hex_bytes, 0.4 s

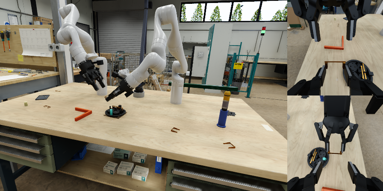R -238 204 837, 54 83 -13, -25 1 -97, 62. L -168 260 819, -73 64 24, 31 0 95, 45. Camera 410, 1 29 96, 100 -3 0

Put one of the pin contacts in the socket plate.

80780086F7F880B80644D8177EB80686481E7B9953
